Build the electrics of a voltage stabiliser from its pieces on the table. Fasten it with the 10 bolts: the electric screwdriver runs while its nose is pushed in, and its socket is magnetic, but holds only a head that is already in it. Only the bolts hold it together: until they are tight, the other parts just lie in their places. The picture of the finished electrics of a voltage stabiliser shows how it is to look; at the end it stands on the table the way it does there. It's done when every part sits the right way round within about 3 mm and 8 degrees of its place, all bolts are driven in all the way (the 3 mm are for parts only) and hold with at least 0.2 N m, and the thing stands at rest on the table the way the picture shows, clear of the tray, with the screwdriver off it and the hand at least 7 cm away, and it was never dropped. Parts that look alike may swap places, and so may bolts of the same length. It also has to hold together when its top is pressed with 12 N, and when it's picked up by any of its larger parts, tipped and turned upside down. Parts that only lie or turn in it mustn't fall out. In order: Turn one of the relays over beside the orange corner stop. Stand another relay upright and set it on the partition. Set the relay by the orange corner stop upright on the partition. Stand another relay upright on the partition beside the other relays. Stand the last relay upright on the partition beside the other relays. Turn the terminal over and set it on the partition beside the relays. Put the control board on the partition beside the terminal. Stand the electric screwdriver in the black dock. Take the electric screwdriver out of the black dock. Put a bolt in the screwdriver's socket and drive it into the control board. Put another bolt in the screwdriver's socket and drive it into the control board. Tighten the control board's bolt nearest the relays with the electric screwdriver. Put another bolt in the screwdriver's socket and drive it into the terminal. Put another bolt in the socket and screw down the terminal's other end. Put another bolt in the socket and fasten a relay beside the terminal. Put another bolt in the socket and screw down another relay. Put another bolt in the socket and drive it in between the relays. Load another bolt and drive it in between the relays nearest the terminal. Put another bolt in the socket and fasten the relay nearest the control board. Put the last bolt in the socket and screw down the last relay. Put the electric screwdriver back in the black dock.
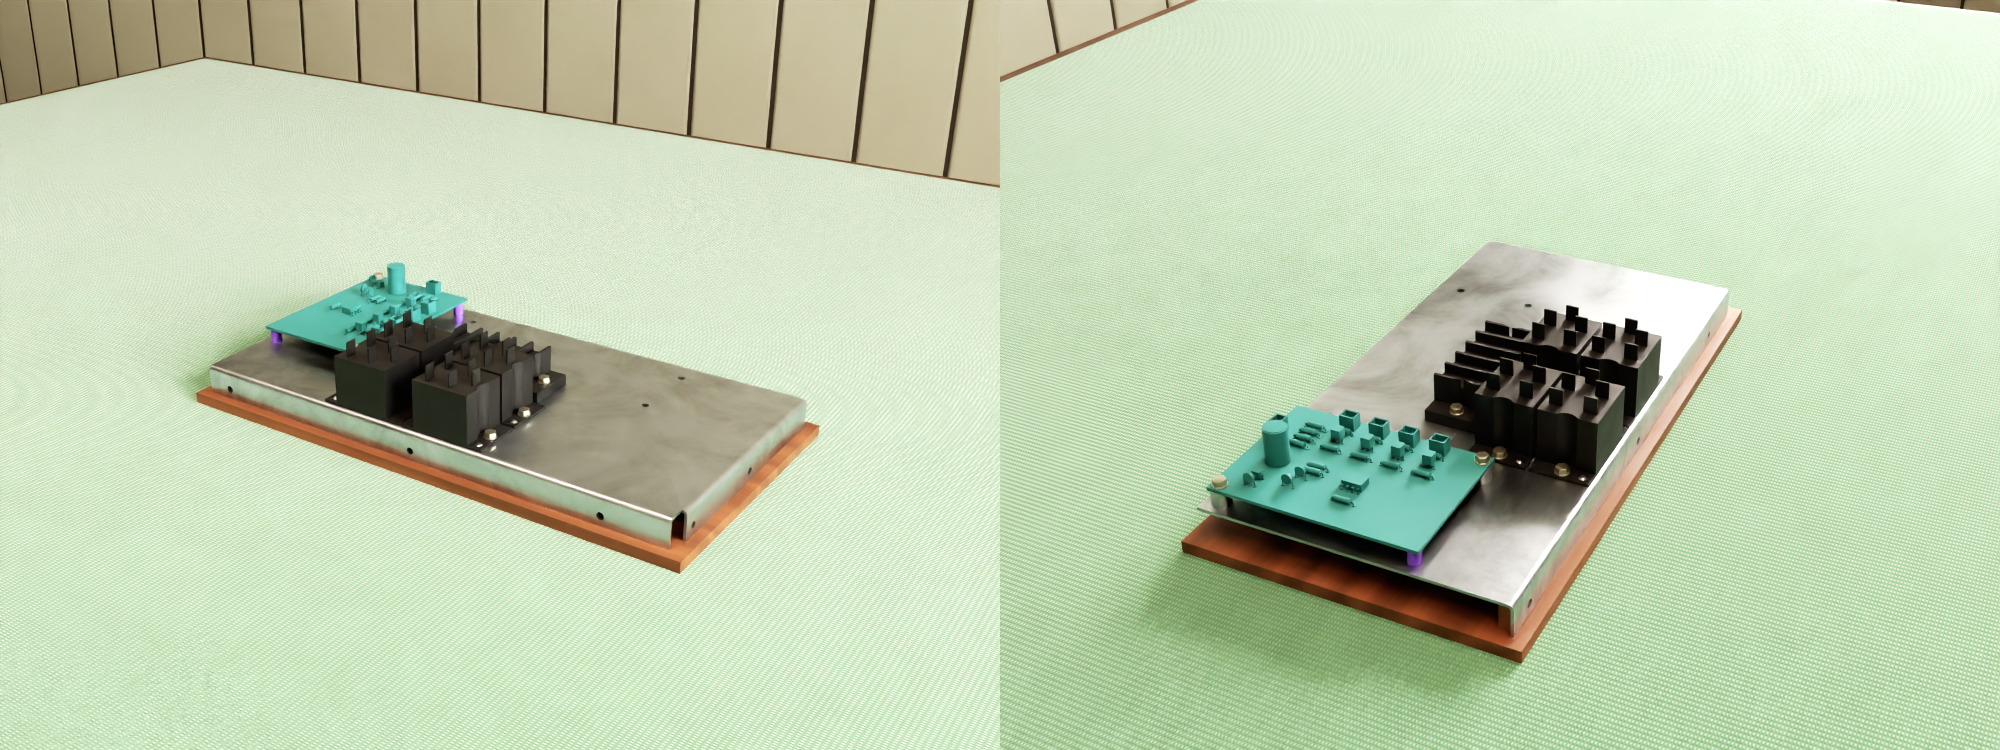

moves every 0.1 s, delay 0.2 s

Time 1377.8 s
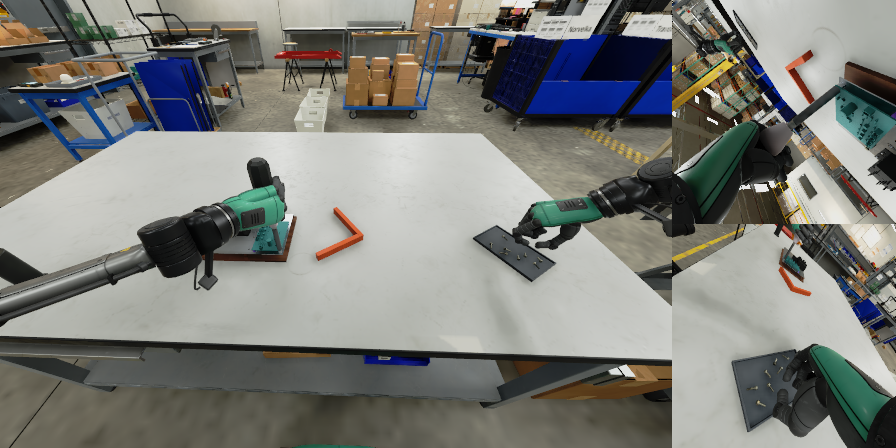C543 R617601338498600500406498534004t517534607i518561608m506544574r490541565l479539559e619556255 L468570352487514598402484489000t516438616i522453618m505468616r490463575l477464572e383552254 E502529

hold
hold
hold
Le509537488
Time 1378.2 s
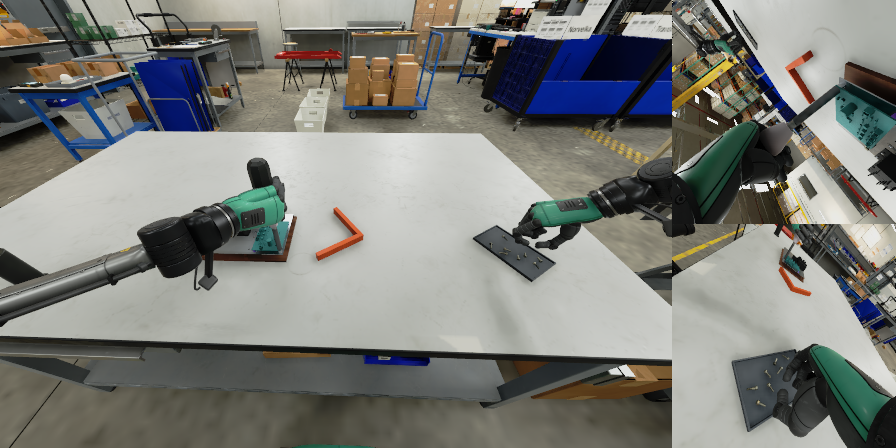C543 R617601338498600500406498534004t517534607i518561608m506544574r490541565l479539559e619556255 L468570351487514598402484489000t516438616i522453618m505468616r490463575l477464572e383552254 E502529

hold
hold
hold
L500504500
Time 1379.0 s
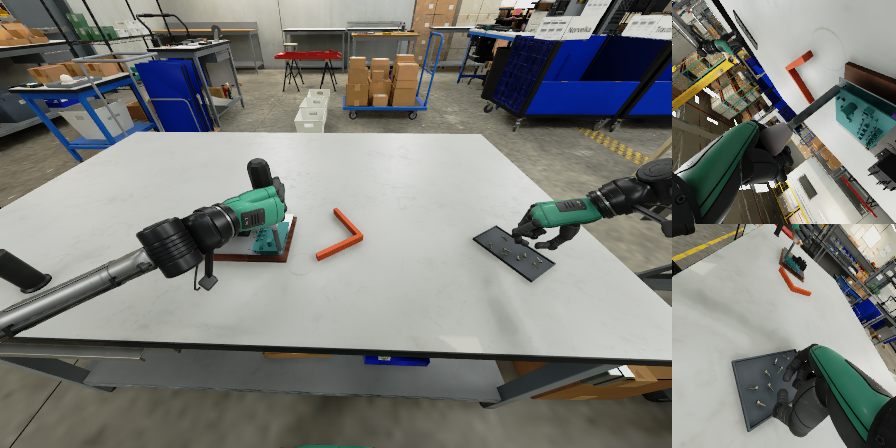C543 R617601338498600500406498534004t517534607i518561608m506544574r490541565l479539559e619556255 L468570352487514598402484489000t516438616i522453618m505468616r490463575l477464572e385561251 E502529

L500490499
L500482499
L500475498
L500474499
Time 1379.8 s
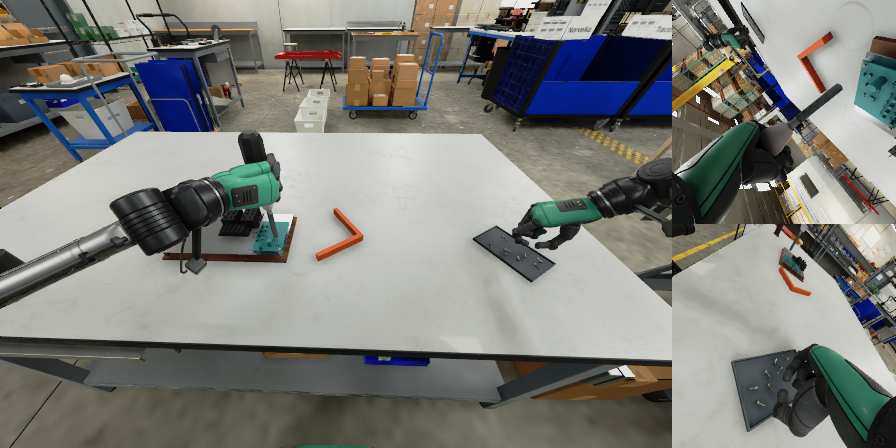C543 R618601338498600500406498534004t517534607i518561608m506544574r490541565l479539559e619556255 L467558352487513598402484489000t516438616i522453618m505468616r490463575l477464572e384556253 E502529

L478494531500495500500
L477495532499494500500
L479495530499495500500
L482499525499496500500
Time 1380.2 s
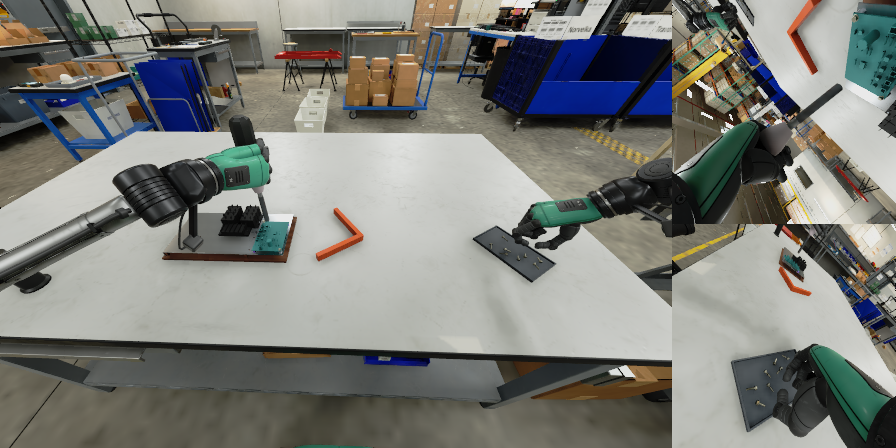C543 R618601338498600500406498534004t517534607i518561608m506544574r490541565l479539559e619556255 L459556364480513597403483482000t516438616i522453618m505468616r490463575l477464572e385555256 E502529

L487503518
L493509509
L498510503500499499500
hold
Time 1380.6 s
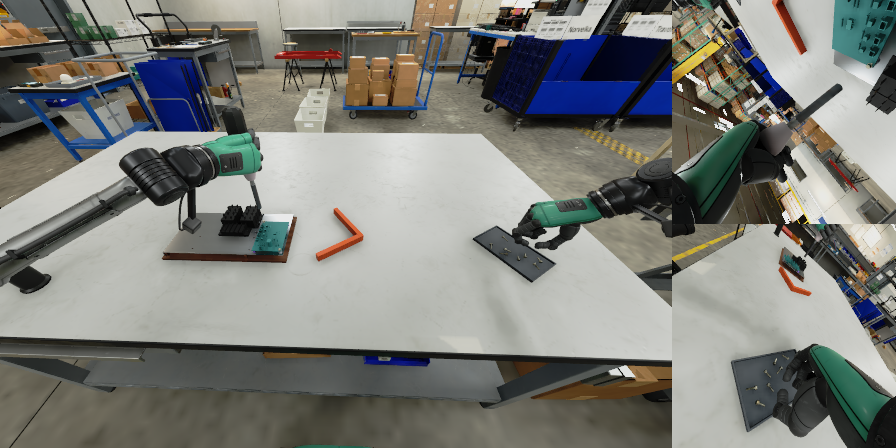C543 R618601338498600500406498534004t517534607i518561608m506544574r490541565l479539559e619556255 L452557374475513596404483478000t516438616i522453618m505468616r490463575l477464572e387555260 E502529

L500500499
hold
hold
hold
L500499499499500500500
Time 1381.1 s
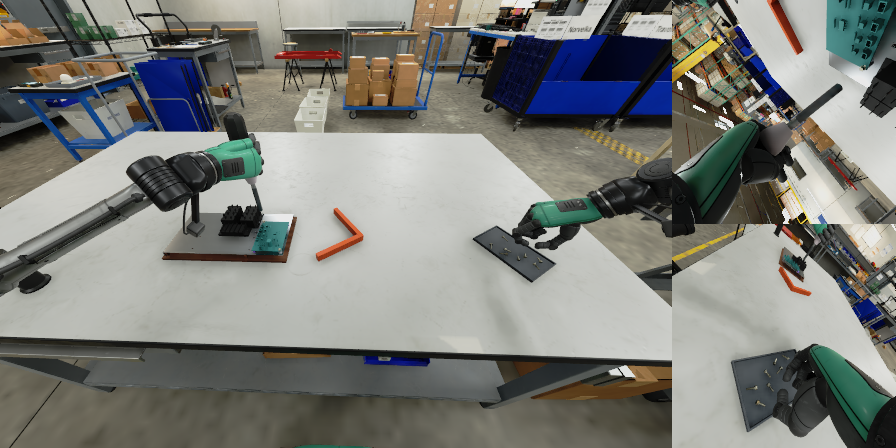C543 R618601338498600500406498534004t517534607i518561608m506544574r490541565l479539559e619556255 L452559375474513596404484477000t516438616i522453618m505468616r490463575l477464572e388557260 E502529

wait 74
L500502499
L500506499
L500508499
L500507499
L500507499
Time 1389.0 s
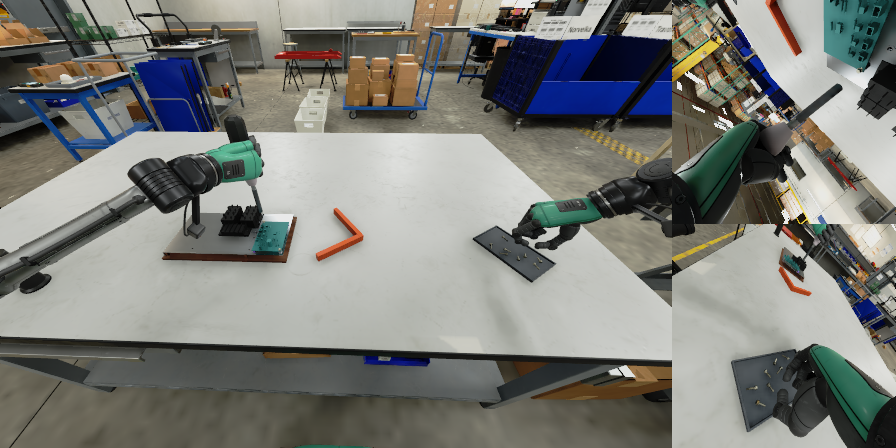C543 R618601338498600500406498534004t517534607i518561608m506544574r490541565l479539559e619556255 L452561375474513596404483477000t516438616i522453618m505468616r490463575l477464572e388558260 E502529

L500508499
L500508499
L500507499
L500505499
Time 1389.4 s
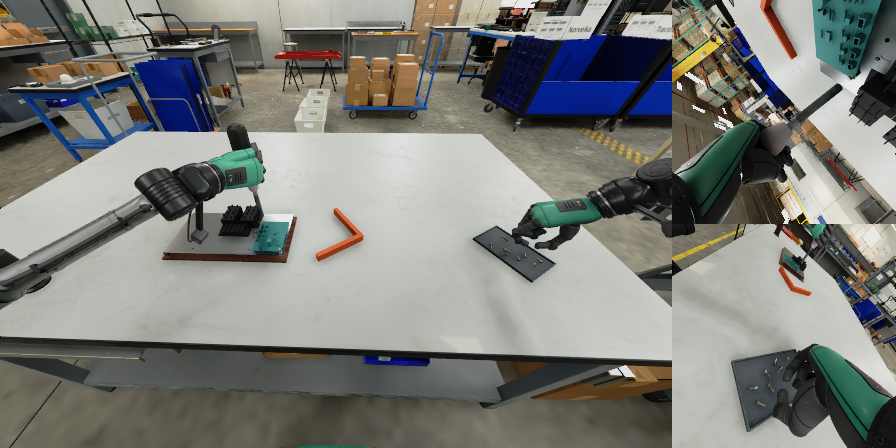C543 R618601338498600500406498534004t517534607i518561608m506544574r490541565l479539559e619556255 L452564375474513596404483477000t516438616i522453618m505468616r490463575l477464572e388559259 E502529

hold
hold
hold
hold
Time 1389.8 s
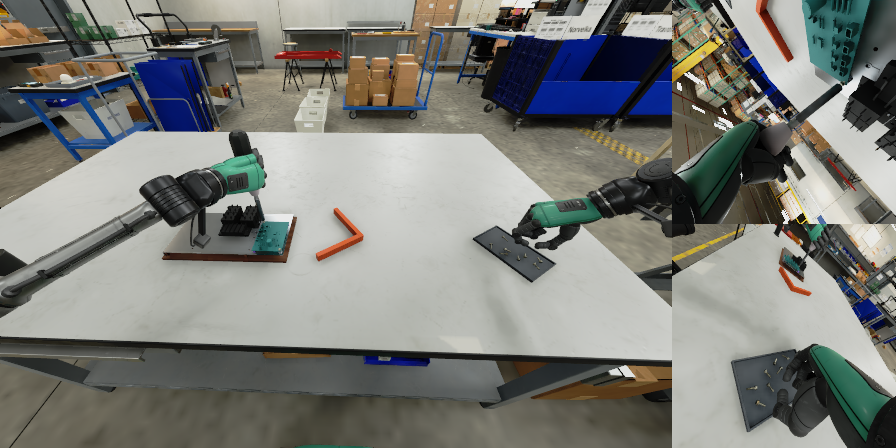C543 R618601338498600500406498534004t517534607i518561608m506544574r490541565l479539559e619556255 L452567374474513596404483477000t516438616i522453618m505468616r490463575l477464572e388560258 E502529

hold
hold
hold
hold
hold
hold
hold
hold
hold
hold
hold
hold
hold
hold
hold
hold
hold
hold
hold
hold
hold
hold
Lm500501500
hold
hold
Lm499501499
hold
hold
hold
Lm500500501
hold
hold
Lt508489494m500501499
hold
hold
Lt509489493m500501499
hold
hold
Lm499502499
hold
Lm500501499
hold
Lm500501500
Lm500501500
hold
Lm499502498
hold
hold
Lm500501500
Lm500500501
hold
Lm500501499
Lm500502498
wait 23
L501498499
hold
L501499499
hold
L500500499
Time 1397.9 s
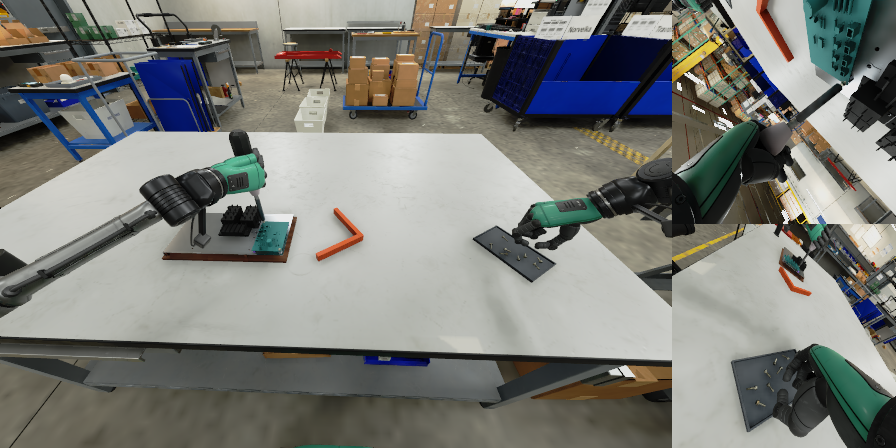C543 R618601338498600500406498534004t517534607i518561608m506544574r490541565l479539559e619556255 L452567374474513596404483477000t516438616i522453618m504468616r490463575l477464572e388560259 E502529

L500500499
hold
L500500499
L500501499
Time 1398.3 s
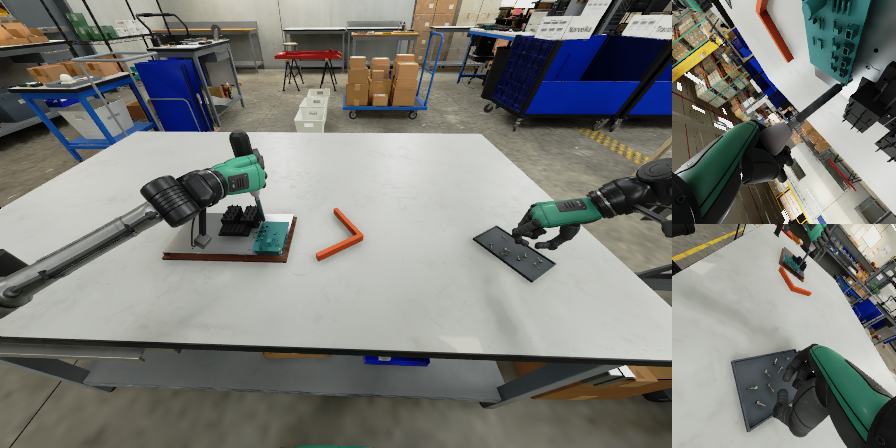C543 R618601338498600500406498534004t517534607i518561608m506544574r490541565l479539559e619556255 L452567374474513596404483477000t516438616i522453618m504468616r490463575l477464572e388561258 E502529

hold
L501500500
L501501499m500501500
L500501499
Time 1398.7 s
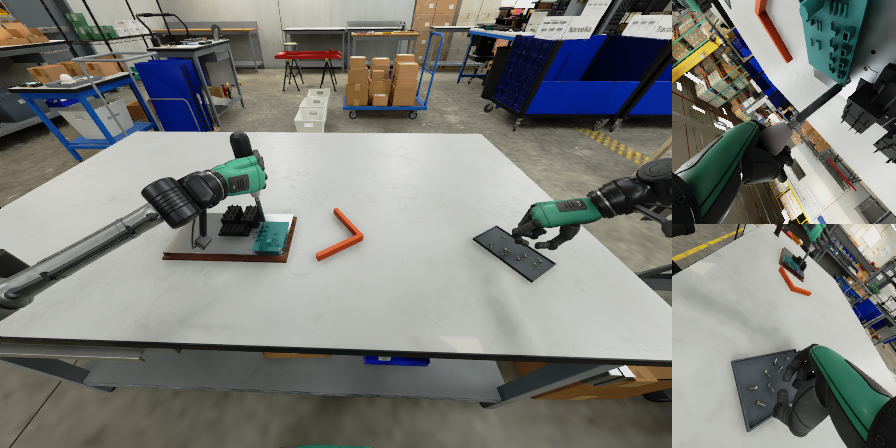C543 R618601338498600500406498534004t517534607i518561608m506544574r490541565l479539559e619556255 L452568374474513596404483477000t516438616i522453618m504468616r490463575l477464572e389561258 E502529

L500502499
L500499500m499502498
hold
Lm499501499
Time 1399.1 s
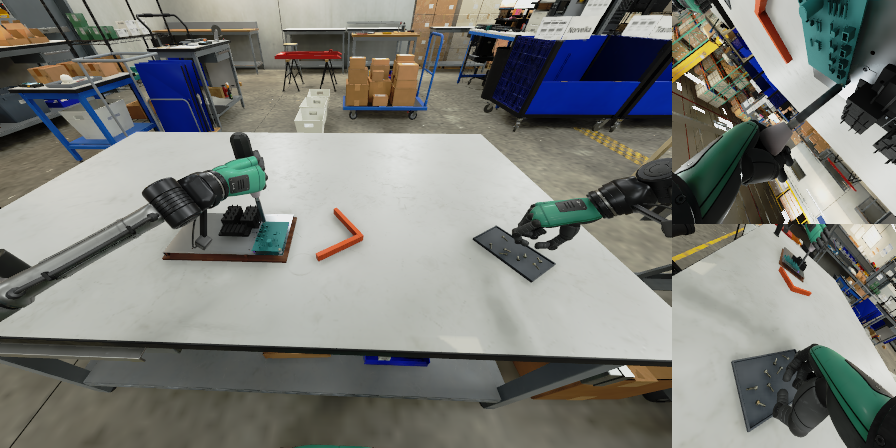C543 R618601338498600500406498534004t517534607i518561608m506544574r490541565l479539559e619556255 L452569375474513596404483477000t516438616i522453618m505468617r490463575l477464572e389561259 E502529

hold
Lm500500501
hold
hold
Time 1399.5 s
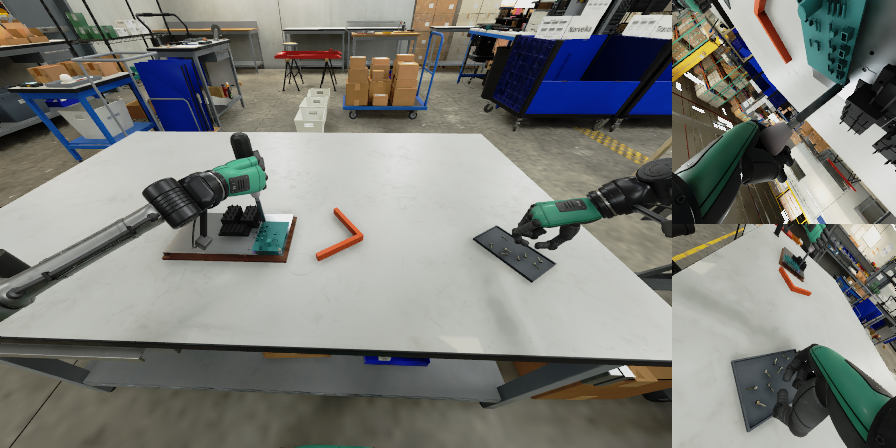C543 R617601338498600500406498534004t517534607i518561608m506544574r490541565l479539559e619556255 L452568375474513596404483477000t516438616i522453618m504468616r490463575l477464572e389561258 E502529

Lm500501499
hold
hold
L500501499m500501499
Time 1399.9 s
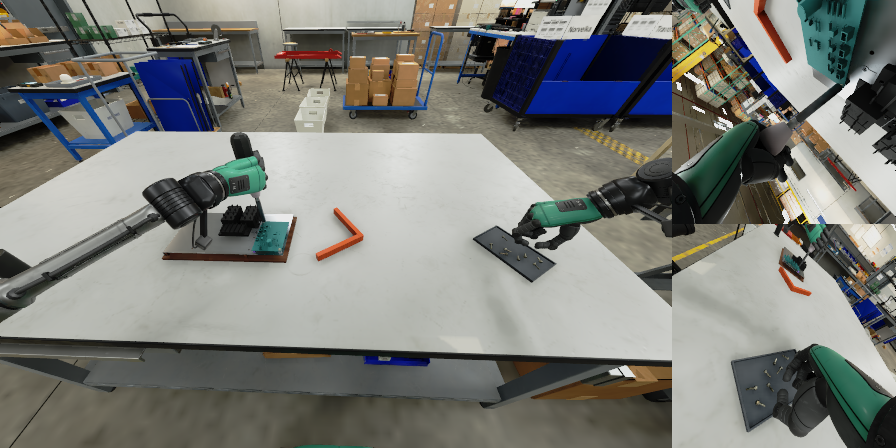C543 R618601338498600500406498534004t517534607i518561608m506544574r490541565l479539559e619556255 L452568375474513596404483477000t516438616i522453618m504468617r490463575l477464572e389561258 E502529

L500505499
L500509499
L500511499
hold
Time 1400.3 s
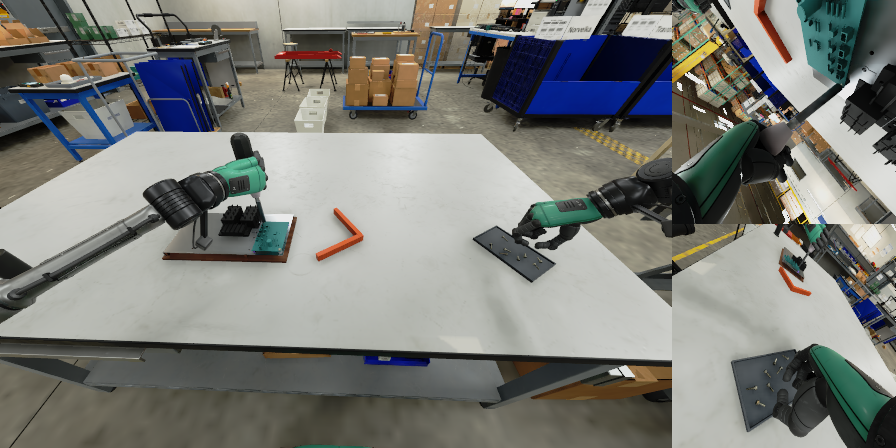C543 R618601338498600500406498534004t517534607i518561608m506544574r490541565l479539559e619556255 L452569375475513596404484477000t516438616i522453618m504468616r490463575l477464572e389561259 E502529

hold
L501508500
hold
L500507499
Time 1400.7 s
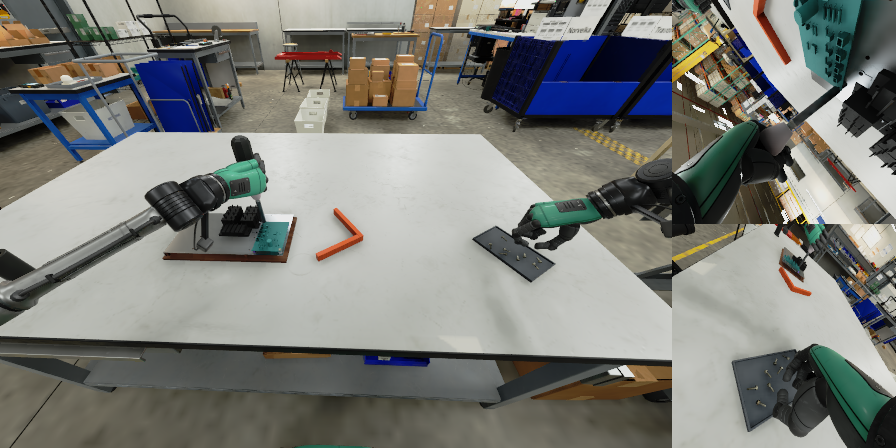C543 R617601338498600500406498534004t517534607i518561608m506544574r490541565l479539559e619556255 L452570375475513596404484477000t516438616i522453618m504468616r490463575l477464572e389562259 E502529

L500506499
hold
hold
hold
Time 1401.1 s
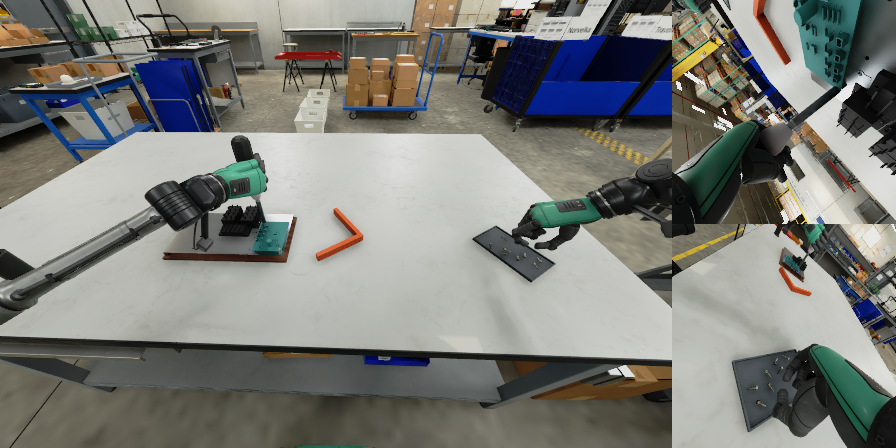C543 R617601338498600500406498534004t517534607i518561608m506544574r490541565l479539559e619556255 L452570375475514596404484477000t516438616i522453618m504468616r490463575l477464572e389562259 E502529

hold
hold
hold
hold
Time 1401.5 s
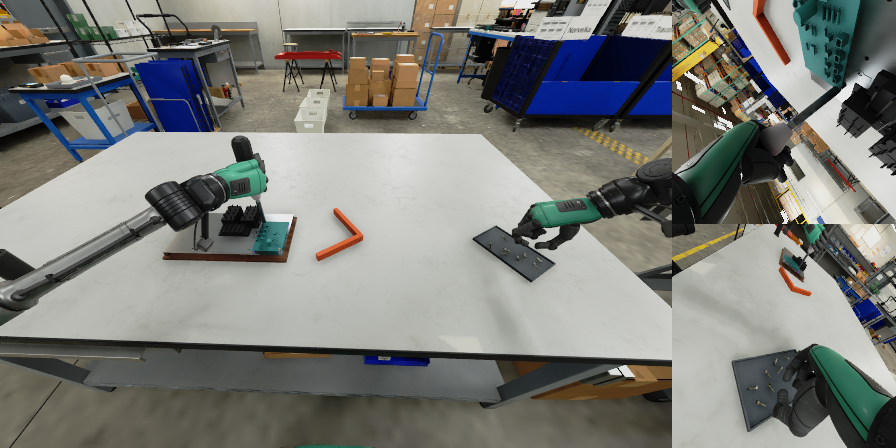C543 R617601338498600500406498534004t517534607i518561608m506544574r490541565l479539559e619556255 L452570375475513596404484477000t516438616i522453618m504468616r490463575l477464572e389562259 E502529

L501506499
hold
hold
hold
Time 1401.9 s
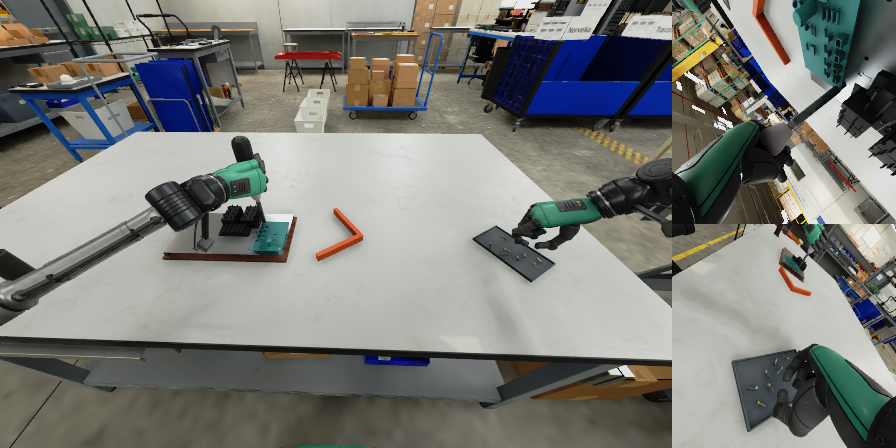C543 R617601338498600500406498534004t517534607i518561608m506544574r490541565l479539559e619556255 L452570375475513596404484477000t516438616i522453618m504468616r490463575l477464572e389562259 E502529

hold
L500506499
hold
hold
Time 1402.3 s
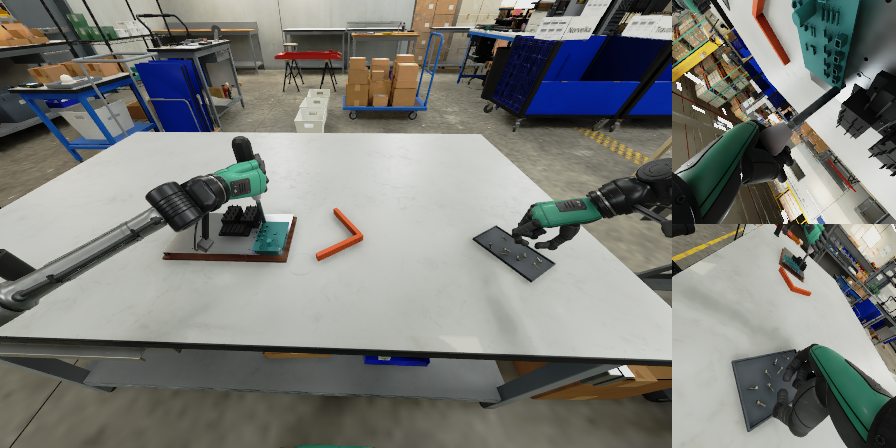C543 R618601338498600500406498534004t517534607i518561608m506544574r490541565l479539559e619556255 L452570375475513596404484477000t516438616i522453618m504468616r490463574l477464572e389562259 E502529

hold
hold
hold
L501506500
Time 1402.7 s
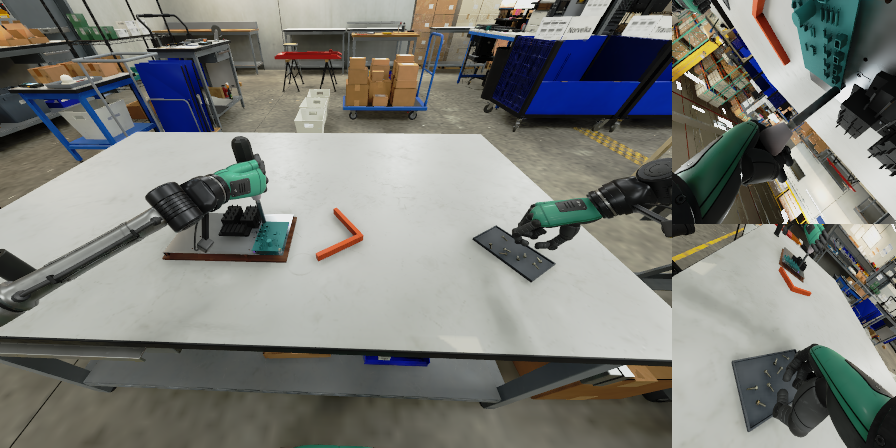C543 R618601338498600500406498534004t517534607i518561608m506544574r490541565l479539559e619556255 L452570375474513596404484477000t516438616i522453618m504468616r490463575l477464572e389562259 E502529

hold
hold
hold
hold
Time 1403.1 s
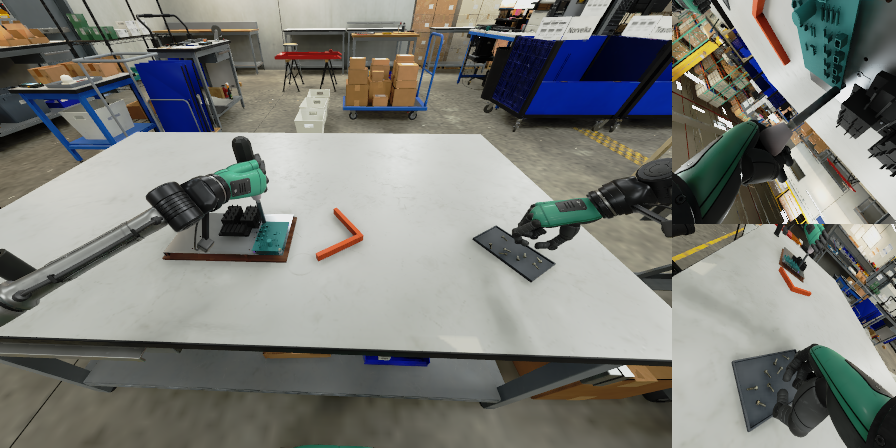C543 R618601338498600500406498534004t517534607i518561608m506544574r490541565l479539559e619556255 L452570375475514596404484477000t516438616i522453618m504468616r490463575l477464572e389562259 E502529

hold
hold
hold
hold
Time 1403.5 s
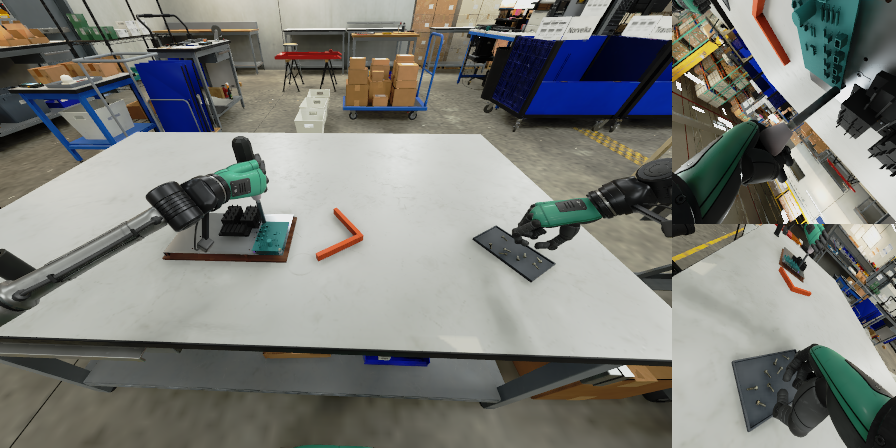C543 R617601338498600500406498534004t517534607i518561608m506544574r490541565l479539559e619556255 L452570375475514596404484477000t516438616i522453618m504468616r490463575l477464572e389562259 E502529

hold
hold
hold
hold
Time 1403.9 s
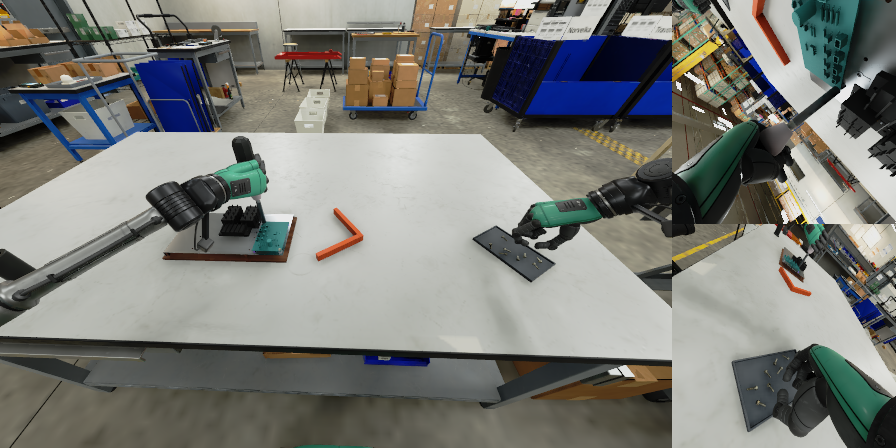C543 R617601338498600500406498534004t517534607i518561608m506544574r490541565l479539559e619556255 L452570375475514596404484477000t516438616i522453618m504468616r490463575l477464572e389562259 E502529

hold
hold
hold
hold
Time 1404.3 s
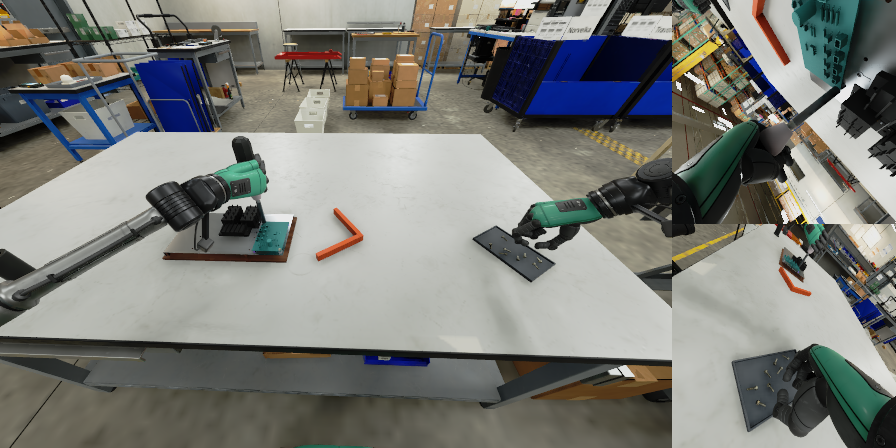C543 R617601338498600500406498534004t517534607i518561608m506544574r490541565l479539559e619556255 L452570375475514596404484477000t516438616i522453618m504468616r490463575l477464572e389562259 E502529

hold
hold
hold
hold
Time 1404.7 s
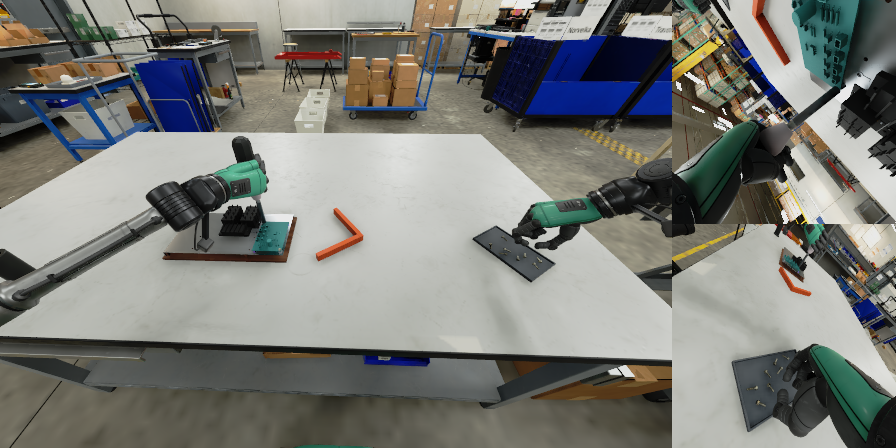C543 R618601338498600500406498534004t517534607i518561608m506544574r490541565l479539559e619556255 L452570375475514596404484477000t516438616i522453618m504468616r490463575l477464572e389562259 E502529

hold
Lm500500501
hold
Lm500501500
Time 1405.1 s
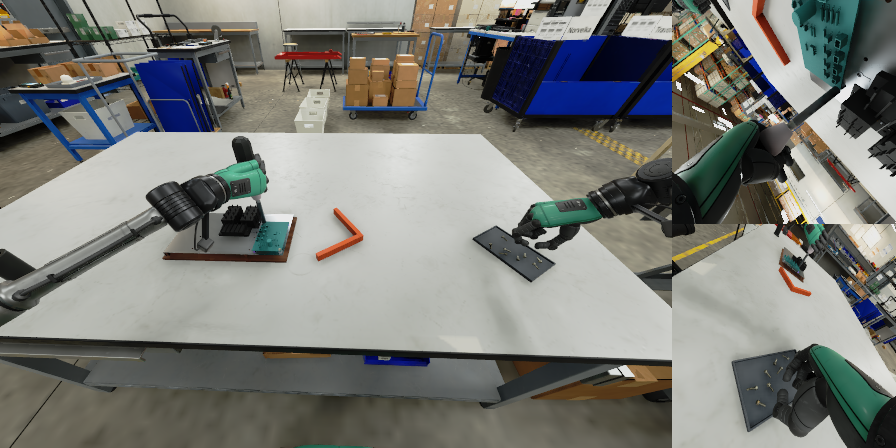C543 R618601338498600500406498534004t517534607i518561608m506544574r490541565l479539559e619556255 L452570375475514596404484477000t516438616i522453618m504468616r490463575l477464572e389562259 E502529

hold
hold
hold
Lm499501498
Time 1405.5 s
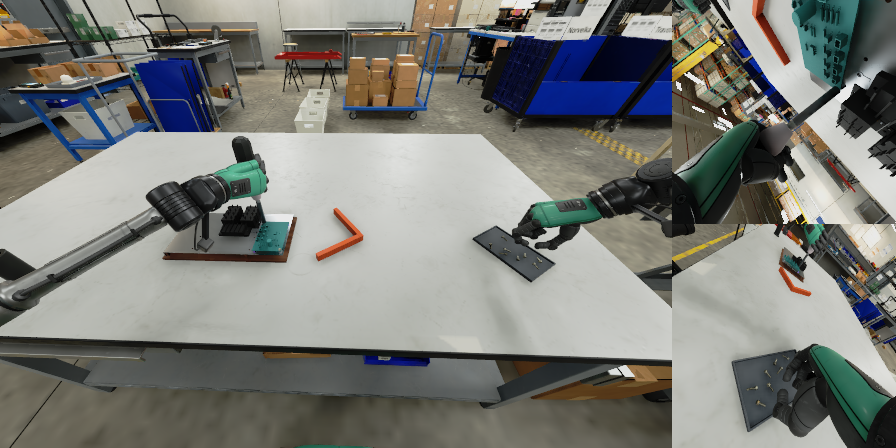C543 R617601338498600500406498534004t517534607i518561608m506544574r490541565l479539559e619556255 L452570375475514596404484477000t516438616i522453618m505468617r490463575l477464572e389562259 E502529

hold
Lm500501499
Lm500499501
hold
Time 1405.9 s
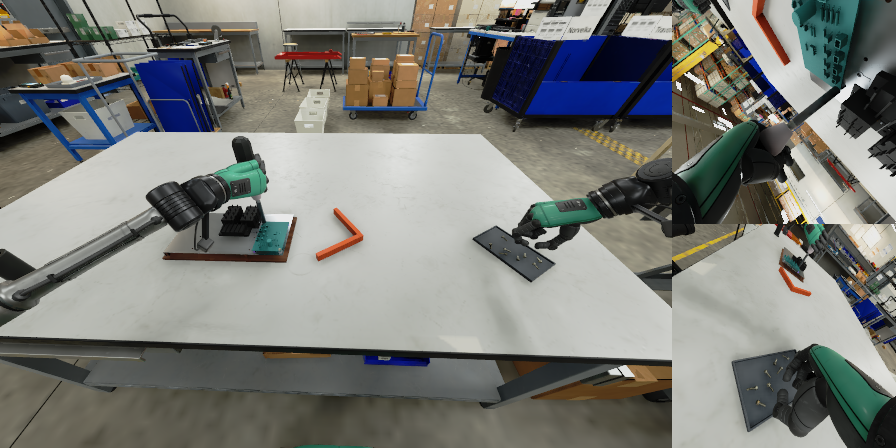C543 R618601338498600500406498534004t517534607i518561608m506544574r490541565l479539559e619556255 L452570375475514596404484477000t516438616i522453618m504468615r490463575l477464572e389562259 E502529

Lm500500501
hold
hold
Lm500501499
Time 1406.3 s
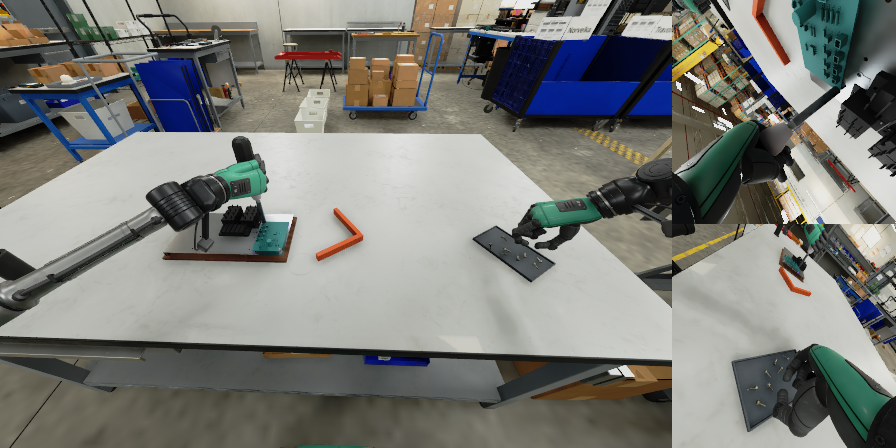C543 R617601338498600500406498534004t517534607i518561608m506544574r490541565l479539559e619556255 L452570375475514596404484477000t516438616i522453618m504468616r490463575l477464572e389562259 E502529

hold
hold
hold
hold
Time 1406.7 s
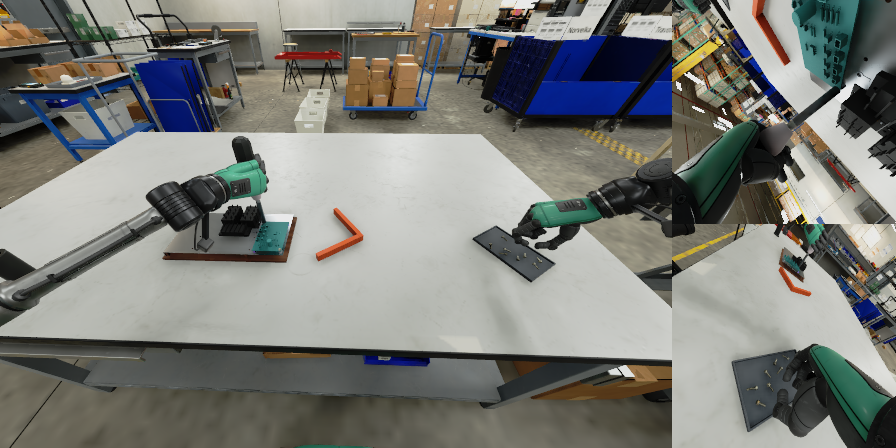C543 R617601338498600500406498534004t517534607i518561608m506544574r490541565l479539559e619556255 L452570375475514596404484477000t516438616i522453618m505468616r490463575l477464572e389562259 E502529

hold
hold
hold
hold
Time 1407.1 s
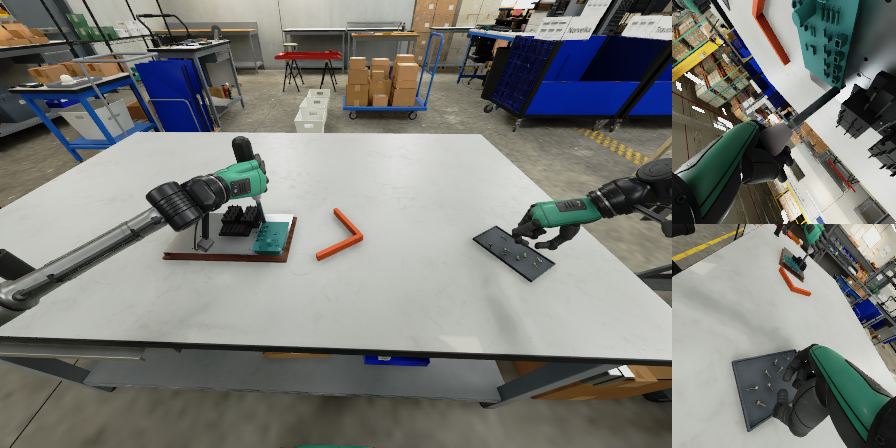C543 R618601338498600500406498534004t517534607i518561608m506544574r490541565l479539559e619556255 L452570375475514596404484477000t516438616i522453618m505468616r490463575l477464572e389562259 E502529

hold
hold
hold
hold
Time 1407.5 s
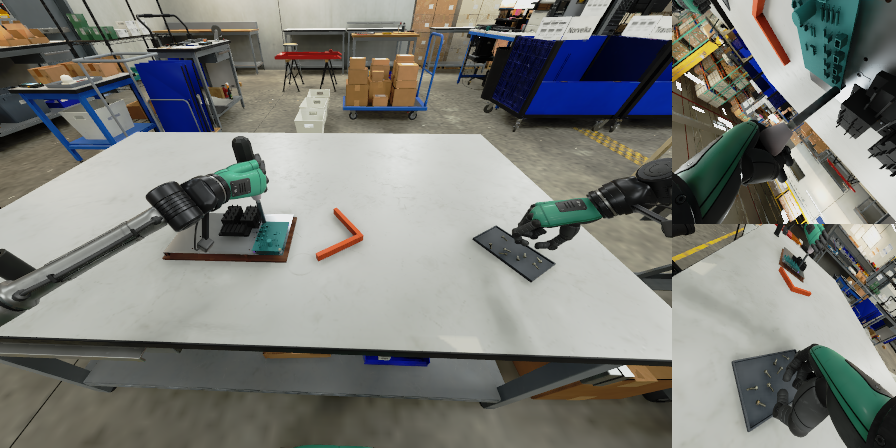C543 R617601338498600500406498534004t517534607i518561608m506544574r490541565l479539559e619556255 L452570375475514596404484477000t516438616i522453618m505468616r490463575l477464572e389562259 E502529

hold
hold
hold
hold
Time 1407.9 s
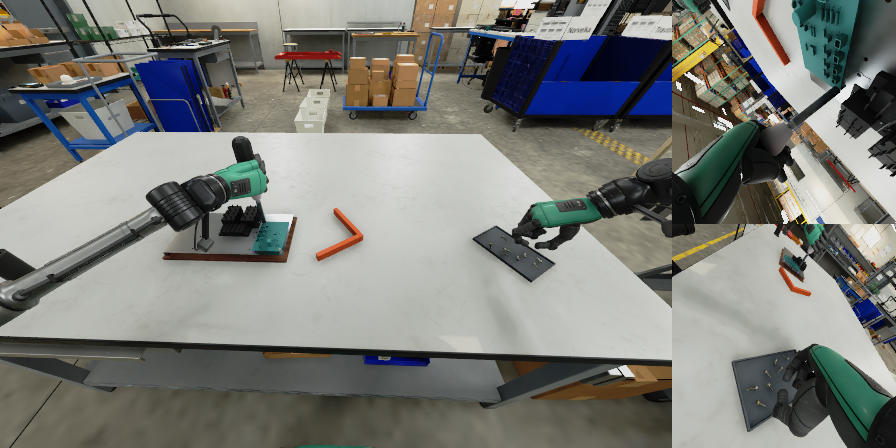C543 R617601338498600500406498534004t517534607i518561608m506544574r490541565l479539559e619556255 L452570375475514596404484477000t516438616i522453618m505468616r490463575l477464572e389562259 E502529

hold
hold
hold
hold
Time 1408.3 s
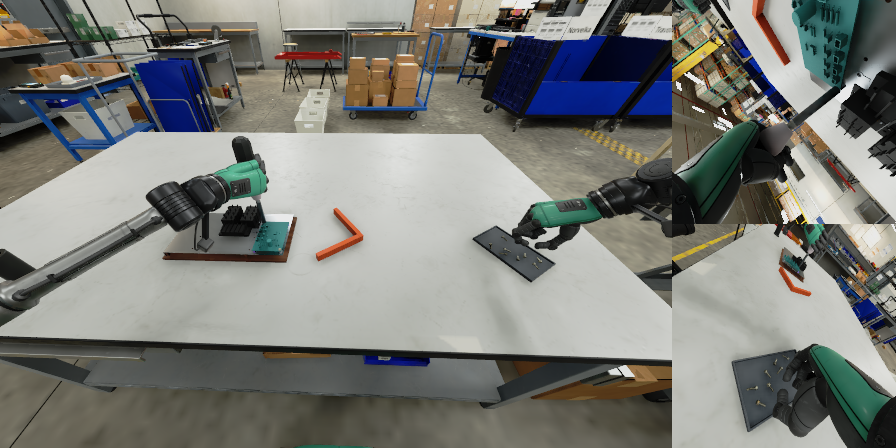C543 R618601338498600500406498534004t517534607i518561608m506544574r490541565l479539559e619556255 L452570375475514596404484477000t516438616i522453618m505468616r490463575l477464572e389562259 E502529

hold
hold
hold
hold
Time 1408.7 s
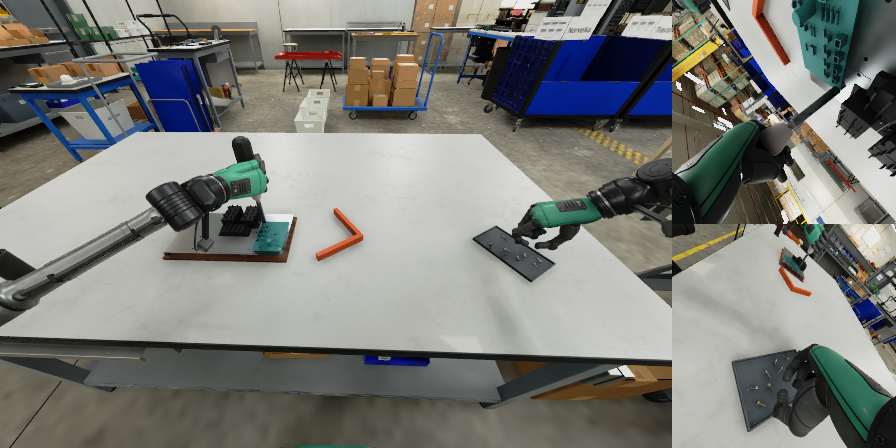C543 R617601338498600500406498534004t517534607i518561608m506544574r490541565l479539559e619556255 L452570375475514596404484477000t516438616i522453618m505468616r490463575l477464572e389562259 E502529

hold
hold
hold
hold
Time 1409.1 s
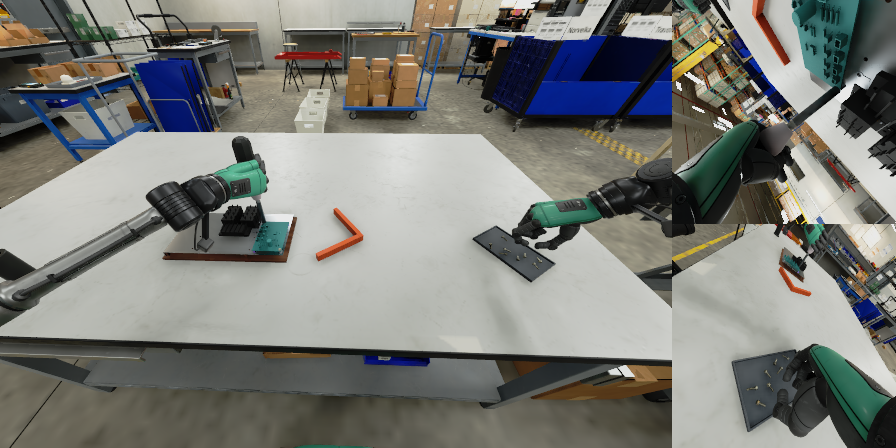C543 R617601338498600500406498534004t517534607i518561608m506544574r490541565l479539559e619556255 L452570375475514596404484477000t516438616i522453618m505468616r490463575l477464572e389562259 E502529

hold
hold
hold
hold
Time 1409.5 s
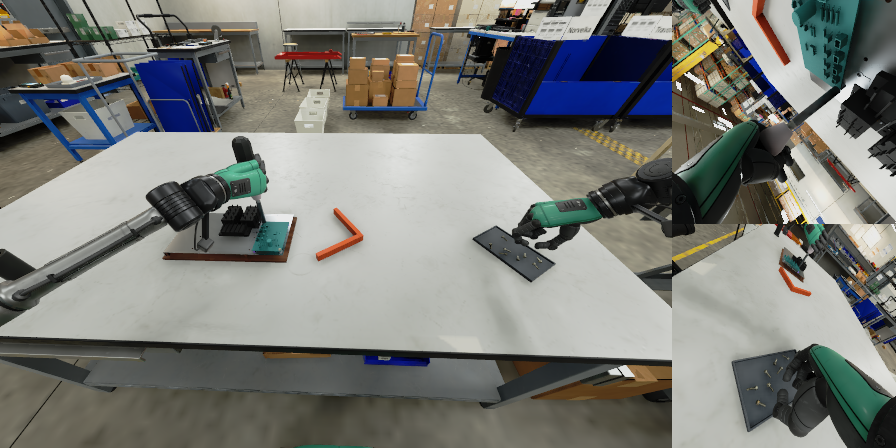C543 R617601338498600500406498534004t517534607i518561608m506544574r490541565l479539559e619556255 L452570375475514596404484477000t516438616i522453618m505468616r490463575l477464572e389562259 E502529

hold
hold
hold
hold
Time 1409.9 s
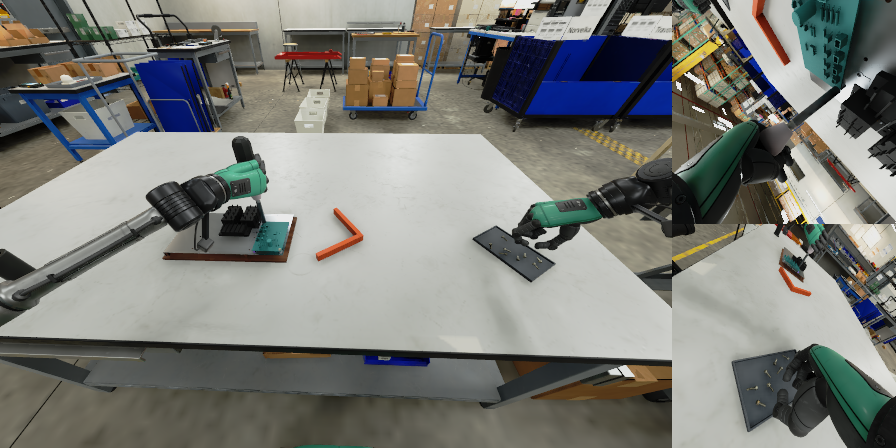C543 R617601338498600500406498534004t517534607i518561608m506544574r490541565l479539559e619556255 L452570375475514596404484477000t516438616i522453618m505468616r490463575l477464572e389562259 E502529

hold
hold
hold
hold
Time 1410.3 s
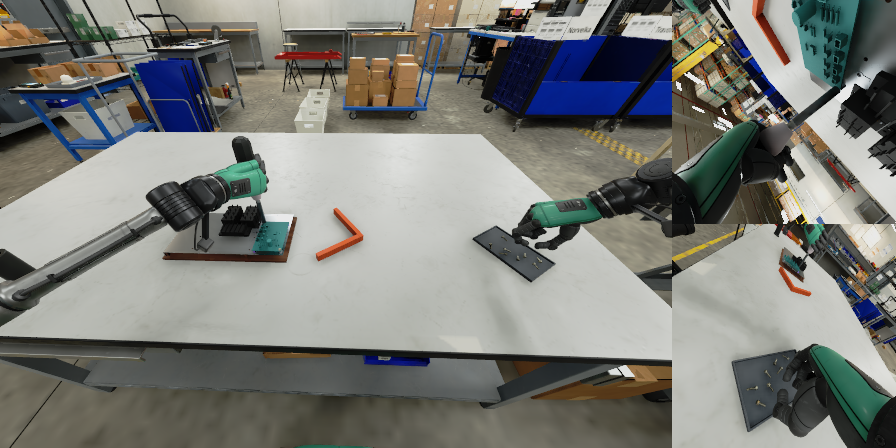C543 R617601338498600500406498534004t517534607i518561608m506544574r490541565l479539559e619556255 L452570375475514596404484477000t516438616i522453618m505468616r490463575l477464572e389562259 E502529

hold
hold
L500506499
hold
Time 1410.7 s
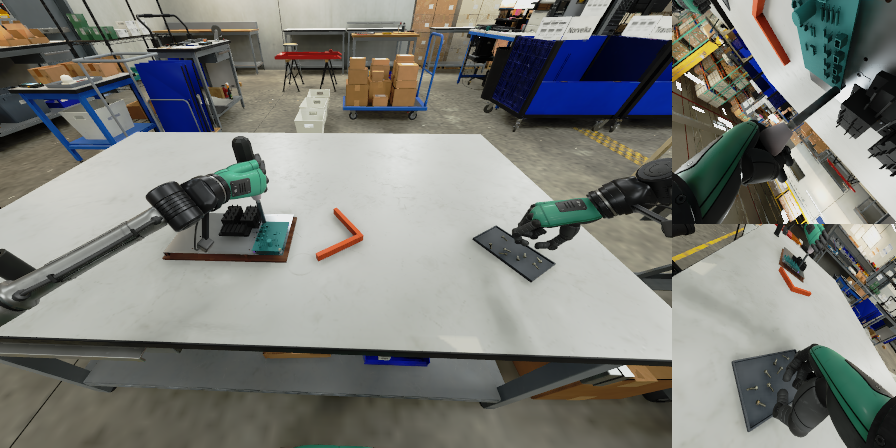C543 R617601338498600500406498534004t517534607i518561608m506544574r490541565l479539559e619556255 L452570375475514596404484477000t516438616i522453618m505468616r490463575l477464572e389562259 E502529

hold
R499504499500501500500 L501504499
R498509497500503500500 L501501499
R498512496500503500500 L501498499
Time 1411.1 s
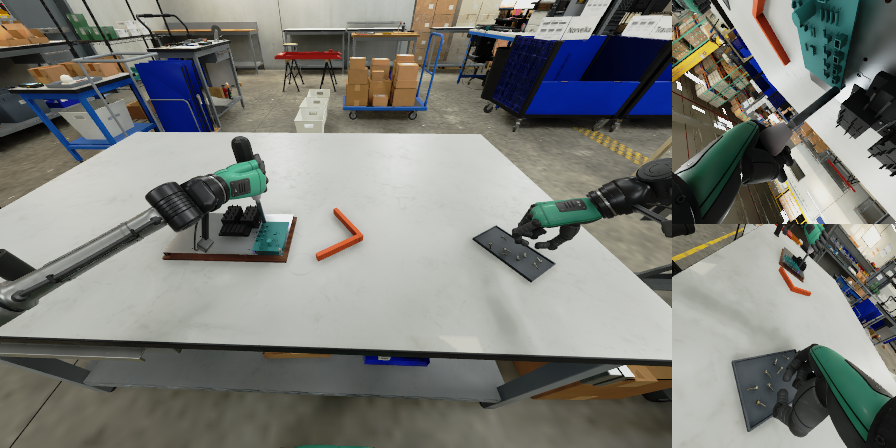C543 R617601338498600500406498534004t517534607i518561608m506544574r490541565l479539559e619556255 L452570375475514596404484477000t516438616i522453618m505468616r490463575l477464572e389562259 E502529

R499512497500503500500 L501495499
R499510499 L500489499
R500507499 L500480499
R500503499 L500473499
